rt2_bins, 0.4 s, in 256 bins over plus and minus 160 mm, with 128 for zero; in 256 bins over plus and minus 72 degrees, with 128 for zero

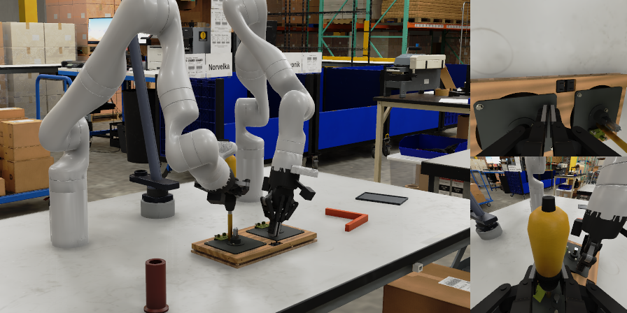R 394 -93 915, -44 77 -47, 87 50 1, 30. L 439 26 812, 0 -26 -97, 0 -97 26, 4. Camera 1469 -1156 1275, -69 70 -18, 71 71 1

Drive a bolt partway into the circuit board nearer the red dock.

0 127 128 145 128 128 128 255 128 128 128 128 128 128 233
